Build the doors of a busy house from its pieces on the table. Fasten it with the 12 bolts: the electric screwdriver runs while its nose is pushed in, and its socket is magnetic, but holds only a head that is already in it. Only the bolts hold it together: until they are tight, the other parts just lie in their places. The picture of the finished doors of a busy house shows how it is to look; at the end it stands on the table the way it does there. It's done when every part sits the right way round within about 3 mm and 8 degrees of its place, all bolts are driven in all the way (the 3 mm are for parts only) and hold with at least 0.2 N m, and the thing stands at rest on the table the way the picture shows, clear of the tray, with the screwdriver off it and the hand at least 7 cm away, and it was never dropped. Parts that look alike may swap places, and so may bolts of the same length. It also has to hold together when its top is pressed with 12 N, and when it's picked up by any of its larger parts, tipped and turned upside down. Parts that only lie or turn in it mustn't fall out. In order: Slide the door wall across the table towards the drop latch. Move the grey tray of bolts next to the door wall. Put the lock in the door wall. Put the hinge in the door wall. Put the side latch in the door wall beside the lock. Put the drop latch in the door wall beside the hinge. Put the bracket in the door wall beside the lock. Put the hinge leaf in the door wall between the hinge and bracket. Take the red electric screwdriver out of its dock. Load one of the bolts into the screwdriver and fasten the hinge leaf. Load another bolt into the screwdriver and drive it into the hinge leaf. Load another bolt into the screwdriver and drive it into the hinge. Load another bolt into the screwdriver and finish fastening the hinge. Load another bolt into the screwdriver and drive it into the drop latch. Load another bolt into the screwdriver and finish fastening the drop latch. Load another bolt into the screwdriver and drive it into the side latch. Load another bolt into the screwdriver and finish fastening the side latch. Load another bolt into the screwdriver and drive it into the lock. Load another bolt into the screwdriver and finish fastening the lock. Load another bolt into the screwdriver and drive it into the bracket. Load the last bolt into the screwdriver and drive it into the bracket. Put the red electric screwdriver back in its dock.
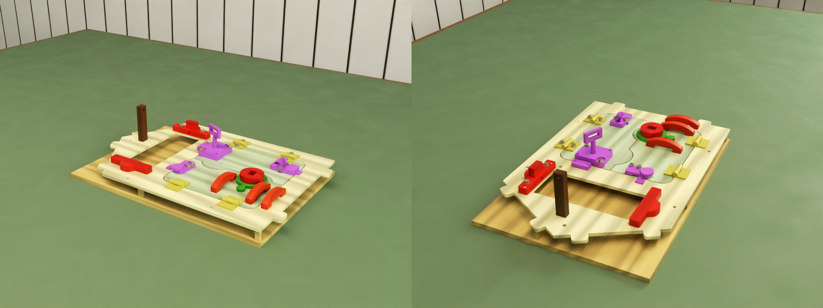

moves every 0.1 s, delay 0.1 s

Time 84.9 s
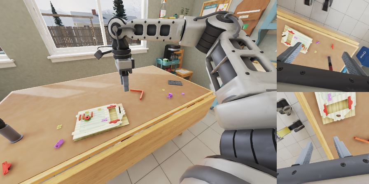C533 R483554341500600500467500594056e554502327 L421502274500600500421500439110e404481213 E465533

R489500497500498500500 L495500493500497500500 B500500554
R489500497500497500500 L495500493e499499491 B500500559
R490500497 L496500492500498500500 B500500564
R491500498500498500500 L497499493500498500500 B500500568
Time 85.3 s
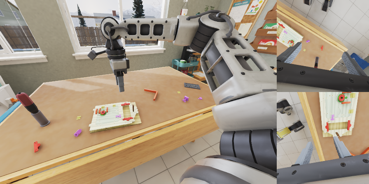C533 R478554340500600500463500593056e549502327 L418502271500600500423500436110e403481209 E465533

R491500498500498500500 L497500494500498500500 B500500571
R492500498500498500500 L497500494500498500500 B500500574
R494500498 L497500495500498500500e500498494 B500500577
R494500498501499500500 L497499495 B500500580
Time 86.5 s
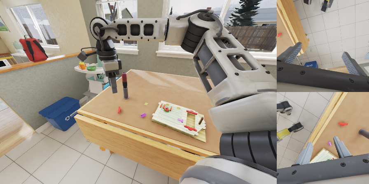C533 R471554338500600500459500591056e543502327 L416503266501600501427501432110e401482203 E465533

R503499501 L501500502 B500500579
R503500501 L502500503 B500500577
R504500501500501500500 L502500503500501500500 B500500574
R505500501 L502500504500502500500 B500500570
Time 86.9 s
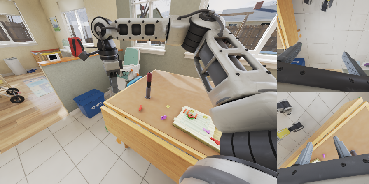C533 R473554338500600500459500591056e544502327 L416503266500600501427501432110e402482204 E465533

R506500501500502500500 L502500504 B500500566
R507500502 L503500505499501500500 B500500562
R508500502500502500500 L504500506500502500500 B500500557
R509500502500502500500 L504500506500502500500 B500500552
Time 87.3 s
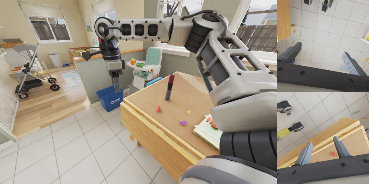C533 R475554339500600500461500592056e546502327 L417503268501600500425501433110e402482206 E465533

R509500503500502500500 L504500506500502501500 B500500547
R510500503500502500500 L504499507500503500500 B500500542
R510501502500502500500e509498498 L504499508500503500500 B500500536
R511500502500503500500 L505500508500502500500 B500500530
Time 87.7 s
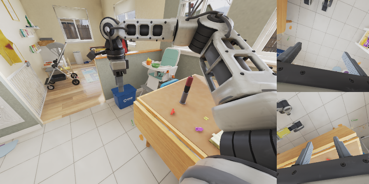C533 R479554340500600500464500593056e550502327 L419502271500600500423500436110e403481209 E465533

R512500502500503500500 L506501508500502500500e501502510 B500500523
R513500502500503500500 L506500508500503500500 B500500517
R512500503500503500500 L505500509500503500500 B500500510
R512500503500503500500 L506500509500503500500
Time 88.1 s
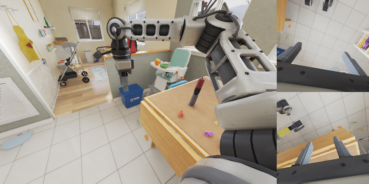C533 R484554341500600500468500595056e555502327 L421502275500600500421500439110e404481213 E465533

R512500502500503500500 L506500508500503500500 B496500501
R510500501 L504500506 B489500500
R506499500500501500500 L503499502 B481500500
L502499500500501500500 B473500500
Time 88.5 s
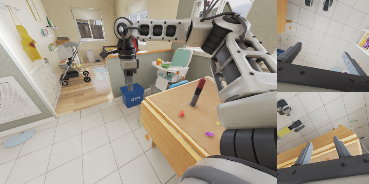C533 R489554342500600500472500596056e559503326 L423502278501600500418500442110e406481216 E465533

B465500501
R500500499 L500500499 B459500501
B453500501
B447500501
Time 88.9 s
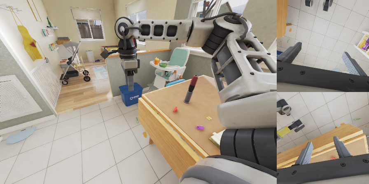C533 R489554342500600500472500596056e560503326 L423502278501600500418500443110e406481217 E465533

B442500501
B438500501
B434500501
B432500501
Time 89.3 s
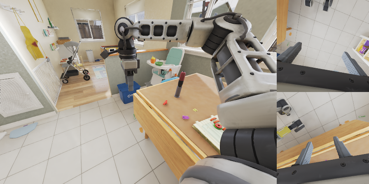C533 R489554342500600500472500596056e560503326 L423502278501600500418500443110e406481217 E465533

B430500501
B429500501
B429500502
B431500502
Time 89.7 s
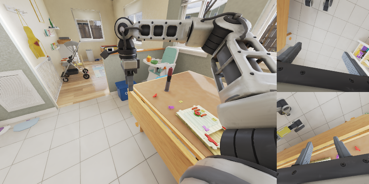C533 R489554342500600500472500596056e562503323 L423502278501600500418500443110e408481213 E465533

L500500500 B433500501
B435500501
B438499501
R501500500 B443500501
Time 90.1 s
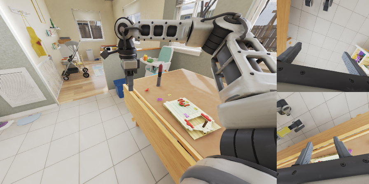C533 R489554342500600500472500596056e560503326 L423502278501600500418500443110e406481217 E465533

B448500501
B454500501
L500501501 B460500500
B467500500
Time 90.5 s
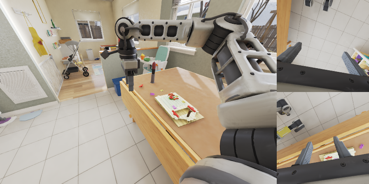C533 R489554342500600500472500596056e560503326 L423502278501600500418500443110e406481217 E465533

B474500500
L499500501 B482500501
B490500500
B497500499
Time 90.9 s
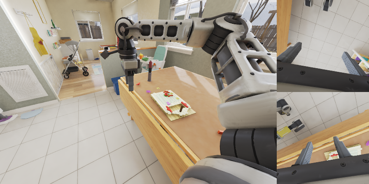C533 R489554342500600501472499596056e560503326 L424502278500600500418500443110e406481217 E465533

R502501501 L501501503 B500500494
R506500501500502500500 L503500505500501500500 B500500486
R512500502500503500500 L506499507500503500500 B500500476
R516500502500503500500 L508500509500504500500 B500500467
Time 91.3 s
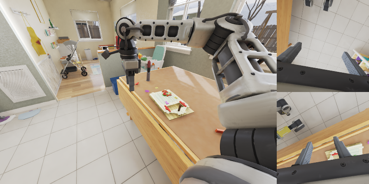C533 R491554342500600500473500596056e561504326 L424502279501600500418500443110e407481218 E465533

R516500502499504500500 L509501511500504500500 B500500460
R516500501500504500500 L509500511500504500500 B499500453
R516500501500504500500 L508499509500503501500 B499500445
R515500501500503500500 L508500508500503500500 B500500439
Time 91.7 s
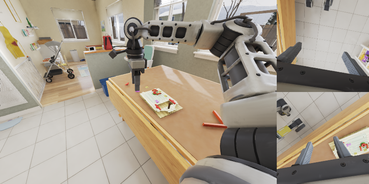C533 R497554343500600500478500598056e567505325 L428502283501600500414500449110e409481222 E465533

R513500501500503500500 L508501508500503500500 B500500434
R511500500500503500500 L506500508501503500500 B500500429
R511499499500502500500 L506499506501503500500 B500500425
R510500500500502500500 L505500505 B500500422
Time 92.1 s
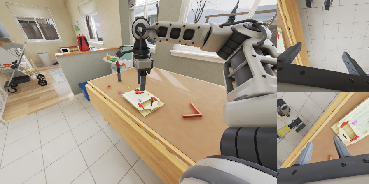C533 R503554343500600500483500599056e573507323 L431502287500600500412500452110e411481226 E465533

R507500500 L504501505500501500500 B500500419
R505500500500501499500 L503500504500501500500 B500500418
R504500500 L502500502500501500500 B500500418
R502500500500501500500 B500500419
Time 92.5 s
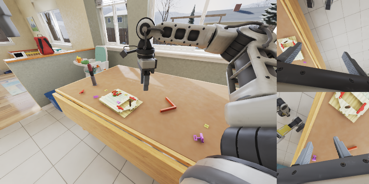C533 R506554343500600500485500599056e575509323 L433502289501600500411500455110e413481228 E465533

L500500499 B500500421
R498500500500499500500 L499500498 B500500424
R495500499 L498500497500499500500 B500500427
R494500499500499500500 L496500497 B500500431
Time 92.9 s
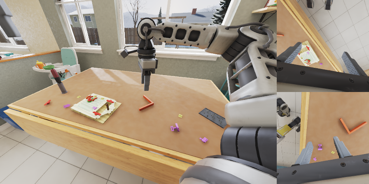C533 R507554343500600500486500599056e575509323 L433502289501600500411500455110e412481228 E465533

R493499500500499500500 L496500496500498500500 B500500436
R491500500500498500500e491493501 L495500495 B500500442
R489500500500497500500 L494500493500498500500 B500500449
R488500500500497500500 L493500492500497500500 B500500456
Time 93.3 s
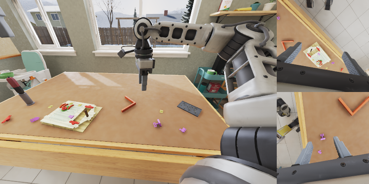C533 R504554343500600500483500599056e573507323 L431502287501600500412500453110e411481226 E465533

R486500499500497500500 L493500492500496500500 B500500464
R485500499500497500500 L492500491500496500500 B500500472
R484500499500496500500 L491500490500497500500 B500500481
R484500499500496500500 L491500489500497500500 B500500490
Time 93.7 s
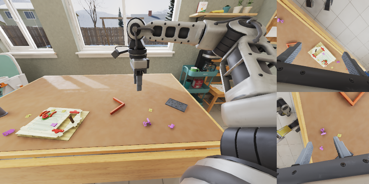C533 R498554343500600500479500598056e567505325 L428502284500600500414500448110e408481223 E465533

R484500498500496500500 L491500489500496500500
R485500498500497500500 L492500491500496500500e496498489
R489499499500498500500 L495500494
R495500500 L498499496500499500500
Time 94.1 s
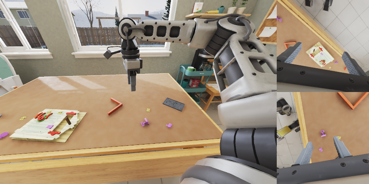C533 R491554342500600500473500596056e561504326 L424503279500600500417500444110e406481218 E465533

hold
R500500500
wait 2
R499500500
hold
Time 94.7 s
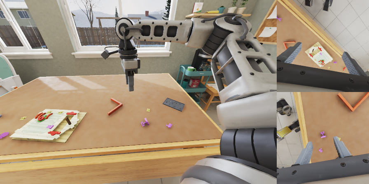C533 R490554342500600500473500596056e560504326 L424502278500600500418500443110e405481217 E465533

R500500500
R501500500
hold
hold
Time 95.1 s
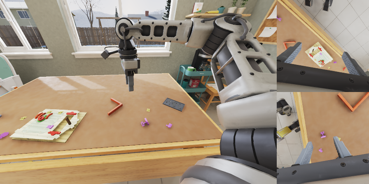C533 R490554342500600500473500596056e560504326 L424502278500600500418500443110e405481217 E465533

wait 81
R501501501500502500500
R507505504500510500500
R514510508500519500500
R521514512500529500500
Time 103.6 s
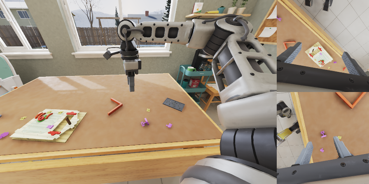C533 R492556343500600500483500598056e561504326 L424503278500600500418500443110e406481217 E465533

R526516514500536500500
R527517516500540500500e521508496
R527518517500541500500
R528518518500541500500
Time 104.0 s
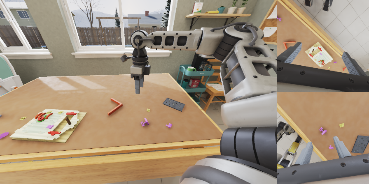C533 R502563349500600500537500593056e569508325 L424503278500600500418500443110e405481217 E465533

R529519517500542500500
R529519518500542499500e519518497
R529518518500541499500
R529519518500541500500e516519496
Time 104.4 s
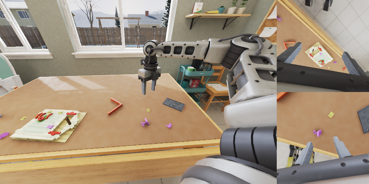C533 R515571357500600500585500553056e578515324 L424503278500600500418500443110e405481217 E465533

R528519518501542500500
R528519517500542500500
R528518516500541500504
R529519517500541499500
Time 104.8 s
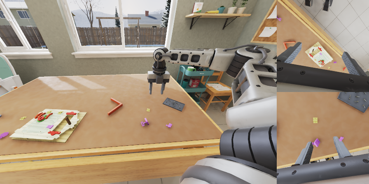C533 R527579365499600500600501493056e585521321 L424502278500600500418500443110e406481217 E465533

R528518517500542499500
R529518517500542500500
R529517517500541500509
R529518518500541500500
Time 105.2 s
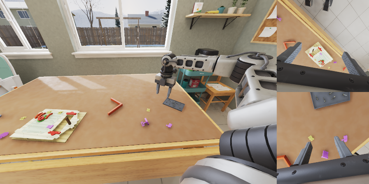C533 R540587373499600500576500435069e589526320 L424502278500600500418500443110e406481217 E465533

R529518518501541499512
R529519517501541499500
R528519516500542500512
R527518516500542500500
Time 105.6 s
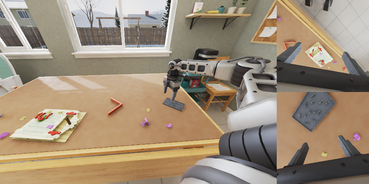C533 R553595380500600500524500403093e590529319 L424502278500600500418500443110e406481217 E465533

R526517517500541500511
R525516516500539500500
R524515515501536500506
R520513512501529499500
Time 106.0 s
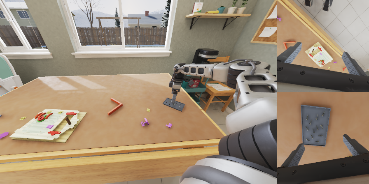C533 R564603387500600500464500407110e588531321 L424502278500600500418500443110e406481217 E465533

R515510509500521499500
R508506505500511500500
hold
hold
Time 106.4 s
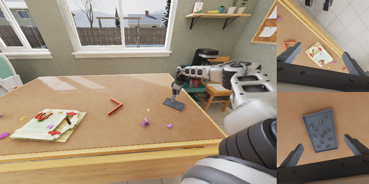C533 R570606390500600500441500420110e586532322 L424502278500600500418500443110e406481217 E465533

hold
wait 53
R500502500
R500510500
R501518500
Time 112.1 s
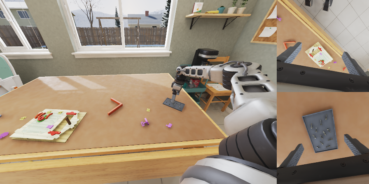C533 R570607390500600500441500419110e586533322 L424502278500600500418500443110e406481217 E465533

R501521501
R500520501
R500517500
R500515500
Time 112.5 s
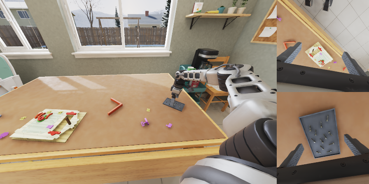C533 R570615391500600500441500419110e584535324 L424502278500600500418500443110e406481217 E465533

R500513500
R500511500
R501506500
R500502500
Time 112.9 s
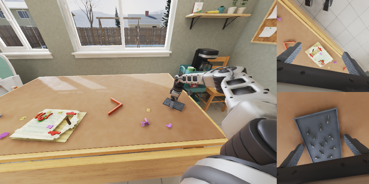C533 R570621390500600500441500419110e582538325 L424502278500600500418500443110e406481217 E465533

hold
R500500500500500500460
R500500500500500500460
R500500500500500500460
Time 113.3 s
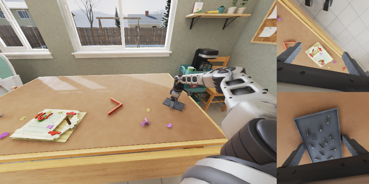C533 R570621391500600500441500419095e582538325 L424502278500600500418500443110e406481217 E465533

R500500500500500500490
R500500500500500500490
R500500500500500500490
hold
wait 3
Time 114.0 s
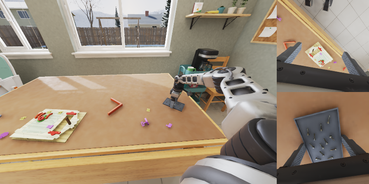C533 R570621391500600500441500419096e582538325 L424502278500600500418500443110e406481217 E465533

hold
hold
hold
hold
hold
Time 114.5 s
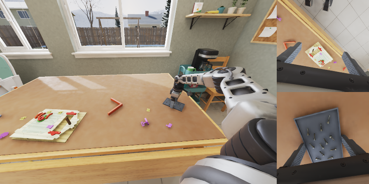C533 R570621391500600500441500419096e582538325 L424502278500600500418500443110e406481217 E465533

hold
hold
R500500500
hold
hold
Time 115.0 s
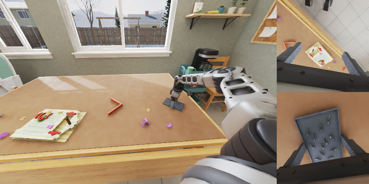C533 R570621391500600500441500419096e582538325 L424502278500600500418500443110e406481217 E465533

hold
hold
hold
hold
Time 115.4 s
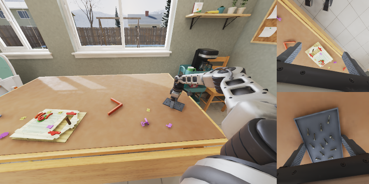C533 R570621391500600500441500419096e582538325 L424502278500600500418500443110e406481217 E465533

hold
hold
hold
hold
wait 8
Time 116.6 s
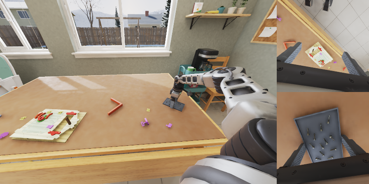C533 R570622390500600500441500419096e582538325 L424502278500600500418500443110e406481217 E465533

hold
hold
hold
hold
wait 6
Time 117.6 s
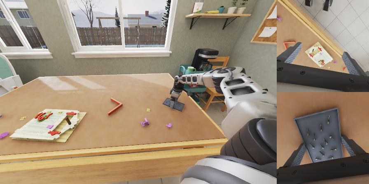C533 R570622391500600500441500419096e582538325 L424502278500600500418500443110e406481217 E465533

hold
hold
hold
hold
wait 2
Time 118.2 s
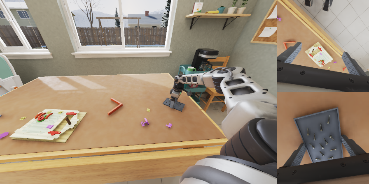C533 R570622390500600500441500419096e582538325 L424502278500600500418500443110e406481217 E465533

hold
hold
hold
hold
